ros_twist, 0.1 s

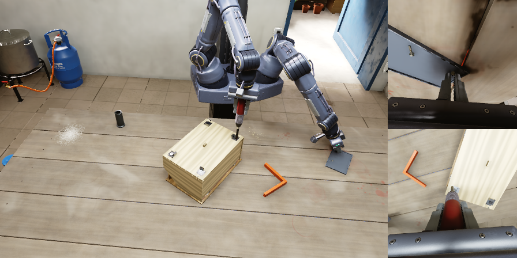R 460 -126 323, 0 1 -100, -42 -91 0, 31. L 479 412 18, 9 52 -85, -99 17 0, 5. Base. Camera 1309 -476 1033, -73 14 -67, 18 98 1

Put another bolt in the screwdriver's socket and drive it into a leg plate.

right_twist: {linear: {x: 0.000, y: -0.004, z: -0.008}, angular: {x: 0.00, y: 0.00, z: 0.00}}
right_gripper: {position: 0.022}
left_twist: {linear: {x: -0.002, y: -0.002, z: -0.001}, angular: {x: -0.12, y: 0.04, z: 0.00}}
left_gripper: {position: 0.007}
cmd_vel: {linear: {x: 0.000, y: 0.000}, angular: {z: 0.00}}
